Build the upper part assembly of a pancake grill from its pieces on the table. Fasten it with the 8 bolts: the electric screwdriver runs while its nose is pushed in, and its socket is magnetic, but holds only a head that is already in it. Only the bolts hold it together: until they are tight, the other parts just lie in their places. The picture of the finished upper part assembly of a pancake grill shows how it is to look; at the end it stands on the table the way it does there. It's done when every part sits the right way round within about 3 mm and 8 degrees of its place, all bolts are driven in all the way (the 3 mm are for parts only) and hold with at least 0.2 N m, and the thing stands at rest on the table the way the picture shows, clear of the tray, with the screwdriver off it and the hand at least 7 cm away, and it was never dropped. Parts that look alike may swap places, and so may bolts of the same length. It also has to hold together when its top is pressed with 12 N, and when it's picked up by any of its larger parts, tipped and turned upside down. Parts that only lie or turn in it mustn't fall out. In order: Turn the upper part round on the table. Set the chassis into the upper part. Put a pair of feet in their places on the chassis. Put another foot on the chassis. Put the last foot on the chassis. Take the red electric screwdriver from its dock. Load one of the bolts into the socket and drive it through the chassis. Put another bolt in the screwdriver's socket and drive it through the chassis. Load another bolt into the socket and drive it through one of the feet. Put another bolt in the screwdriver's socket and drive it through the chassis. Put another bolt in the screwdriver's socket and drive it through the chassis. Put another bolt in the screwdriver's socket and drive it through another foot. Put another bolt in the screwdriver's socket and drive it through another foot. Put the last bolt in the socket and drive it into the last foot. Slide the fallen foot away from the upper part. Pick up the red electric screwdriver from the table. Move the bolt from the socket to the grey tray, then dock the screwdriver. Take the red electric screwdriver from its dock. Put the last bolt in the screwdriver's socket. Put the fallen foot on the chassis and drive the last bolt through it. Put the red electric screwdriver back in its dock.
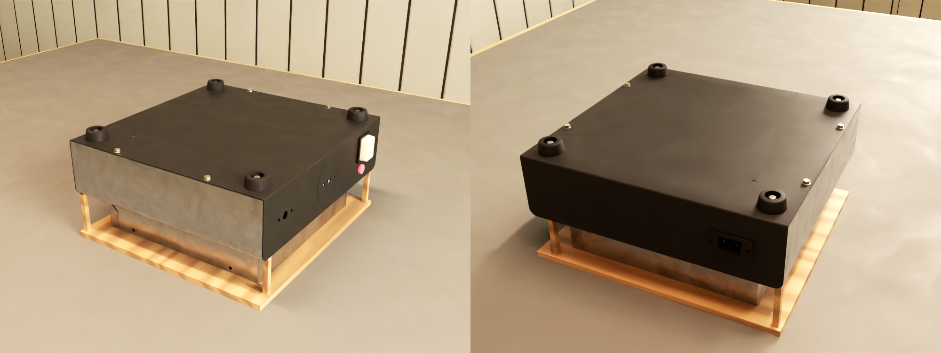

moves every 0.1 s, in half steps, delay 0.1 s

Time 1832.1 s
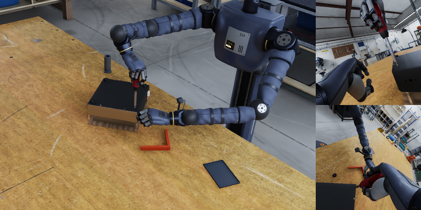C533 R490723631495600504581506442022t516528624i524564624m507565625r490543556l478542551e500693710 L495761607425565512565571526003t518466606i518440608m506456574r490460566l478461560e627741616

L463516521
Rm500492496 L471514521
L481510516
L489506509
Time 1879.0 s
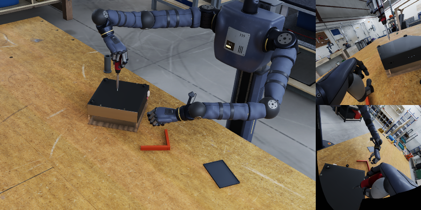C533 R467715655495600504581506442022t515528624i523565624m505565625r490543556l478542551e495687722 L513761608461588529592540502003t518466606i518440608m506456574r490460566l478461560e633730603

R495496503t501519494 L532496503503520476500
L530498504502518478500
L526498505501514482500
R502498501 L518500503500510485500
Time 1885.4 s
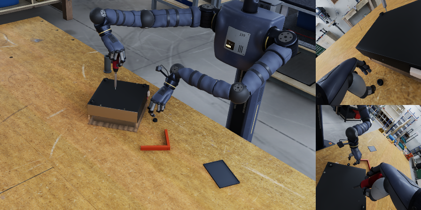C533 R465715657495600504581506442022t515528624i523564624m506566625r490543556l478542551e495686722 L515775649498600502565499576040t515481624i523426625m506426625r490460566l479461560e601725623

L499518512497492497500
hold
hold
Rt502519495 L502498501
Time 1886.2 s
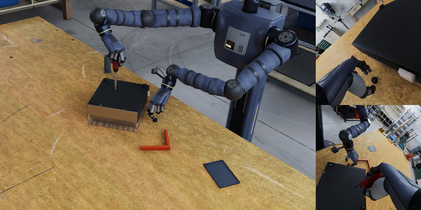C533 R465715657495600504581506442022t515528624i523565624m507566625r490543556l478542551e495686722 L515779652500600500559500581040t515481624i523426625m506426625r490460566l479461560e598725628

hold
hold
hold
hold
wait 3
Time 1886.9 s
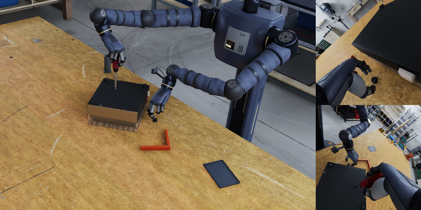C533 R465715657495600504581506442022t515528624i523565624m507566625r490543556l478542551e495686722 L515779652500600500559500580040t515481624i523426625m506426625r490460566l479461560e598725628

hold
hold
hold
hold
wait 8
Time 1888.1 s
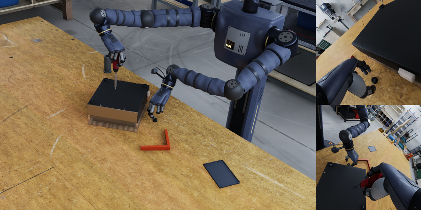C533 R465715657495600504581506442022t515528624i523565624m507566625r490543556l478542551e495686722 L515779652500600500559500580040t515481624i523426625m506426625r490460566l479461560e598725628

Rt501519494
hold
hold
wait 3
L500504500
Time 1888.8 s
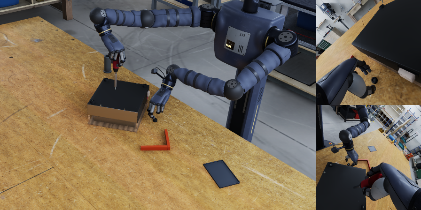C533 R465715657495600504581506442022t515528624i523565624m507566625r490543556l478542551e495686722 L515779652500600500559500580040t515481624i523426625m506426625r490460566l479461560e598725628

L501508498
Ri499490497 L502514499
L502518499
L502522499500498500500
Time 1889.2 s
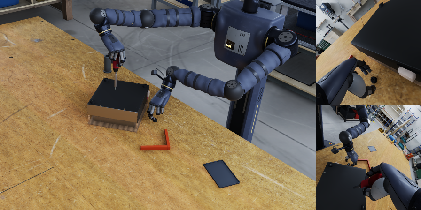C533 R465715657495600504581506442022t515528624i523565624m507566625r490543556l478542551e495686722 L515781652500600500559500580040t515481624i523426625m506426625r490460566l479461560e598726628

L501524498
L500518500
L500512500
L500508500
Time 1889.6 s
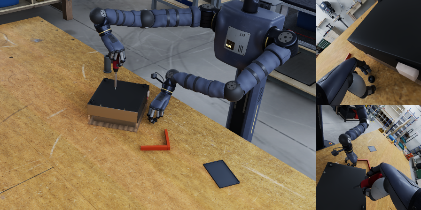C533 R465715657495600504581506442022t515529624i523565624m507566625r490543556l478542551e495686722 L515786651500600500559500581040t515481624i523426625m506426625r490460566l479461560e598728630

hold
L502504501
Lm500499500
hold
hold
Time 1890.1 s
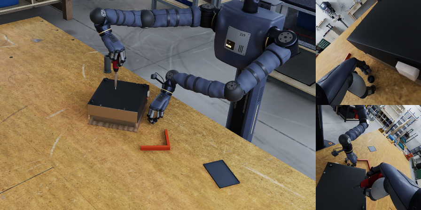C533 R465715657495600504581506442022t515528624i523565624m507566625r490543556l478542551e495686722 L515786651500600500559500581040t515481624i523426625m506426625r490460566l479461560e598728630

Li501499500
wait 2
L500502500t500501500
L500500500
Rt502519494
Lt500495500i500505500m500505500
Lt500488500i500512500m500512500
Lm500512500
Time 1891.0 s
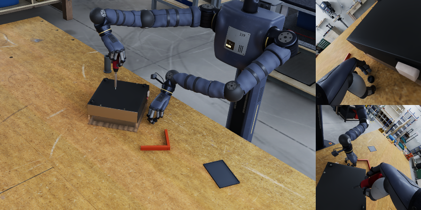C533 R465715657495600504581506442022t515528624i523565624m507566625r490543556l478542551e495686722 L515786651500600500559500581040t515481624i524426625m506426625r490460566l479461560e598728630

Lt500489500i499513500m500512500
L502498501t500491500i499506500m500505500
L502490499t500496500i500505500m500501500
L501480498t501497499i500502499m500502499
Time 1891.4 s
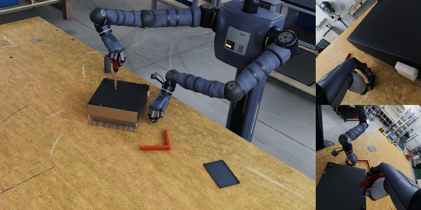C533 R465715657495600504581506442022t515528624i523565624m507566625r490543556l478542551e495686722 L515786651500600500559500581016t515470625i524439626m506439626r490460566l479461560e598728630

L501474498t501493497i499504498m500505497r500500498l500499498
L502476501t501491497i499504498m500506497r500500497l501500497
L502484501t501491497l501499497
Lt501489497i499506499m500506498r500500497l501499497
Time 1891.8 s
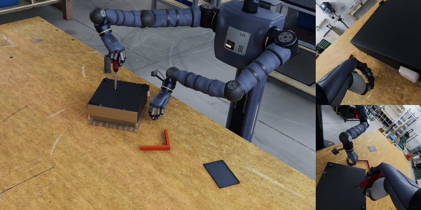C533 R465715657495600504581506442022t515528624i523565624m507566625r490543556l478542551e495686722 L515781651500600500559500581015t515470624i524440625m506440625r490460564l479461558e598727628

Lr500500497
Ll500500498
Lr500500497l500500498
Ll500500498
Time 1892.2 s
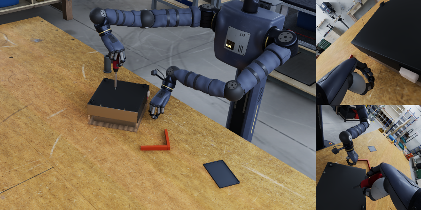C533 R465715657495600504581506442022t515528624i523565625m507566625r490543556l478542551e495686722 L515781651500600500559500581015t515469624i524440626m507440625r491460561l479460555e598726628

Lm499506498r500500497l500500498
L498494499500502500500r499499498l500499498
L497486497e496486491
L495470495500504500500r500499499
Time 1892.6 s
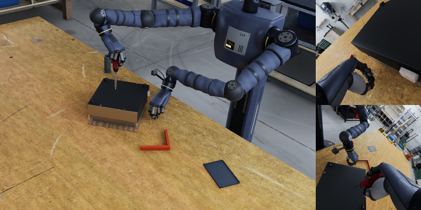C533 R465715657495600504581506442022t515528624i523565625m507566625r490543556l478542551e495686722 L515780651501600500559500581014t515469624i524441626m506440626r490460558l479459552e598726628

L492452492500508500500r500499499l500499499
L489434489500510500500
L483424485500512500500r500499499e492458477
L480420482500516500500r500498499e489436472
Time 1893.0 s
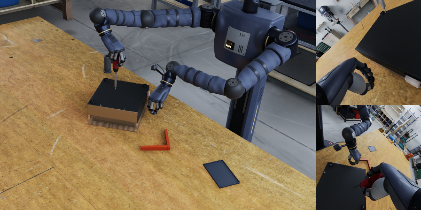C533 R465715657495600504581506442022t515528624i523565625m507566625r490543556l478542551e495686722 L513771649500600500563500578014t515470624i524441626m506440626r490459557l478458551e597721625

L475424479500520500500
L471434476500524500500e497440474
L469452471502530501500e499440475
L463466467502532501500t500490497
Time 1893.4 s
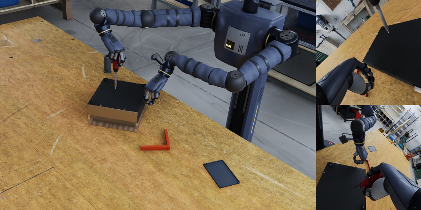C533 R465715657495600504581506442022t515528624i523565625m507566625r490543556l478542551e495686722 L507755645501600500574500568014t515470624i524441626m506440626r490457556l478458551e595708620

L461478467500534500500
L460490466500534500500
L458494466500534500500
L461498469499532502500
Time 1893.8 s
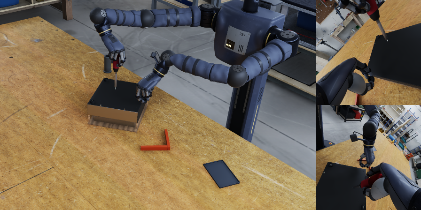C533 R465715657495600504581506442022t515528624i523565625m507566625r490543556l478542551e495686722 L499750638501600500588499547014t515470624i524441626m506440626r490457556l478458551e595702617

L466500472501528502500
L475502479501522502500e492494506
L483502487499516502500
L490500491
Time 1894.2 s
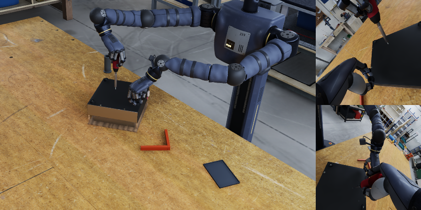C533 R465715657495600504581506442022t515528624i523565625m507566625r490543556l478542551e495686722 L491750632501600501596499528014t514470624i524441626m506440626r490457556l478458551e593701619

L497498497500504500500e498492499
hold
hold
hold
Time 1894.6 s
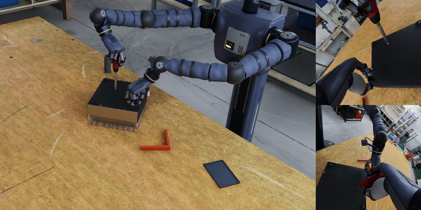C533 R465715657495600504581506442022t515528624i523565625m507566625r490543556l478542551e495687722 L490750631501600500597499524014t514470624i524441626m506440626r490457556l478458551e593700619

hold
Li499506498
hold
hold
Lt501490498
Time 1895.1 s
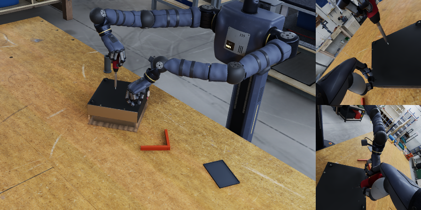C533 R465715657495600504581506442022t515528624i523565625m507566625r490543556l478542551e495686722 L490750631501600500597499524014t514470624i524441626m506440626r490457556l478458551e593700619

hold
hold
Li499505498
hold
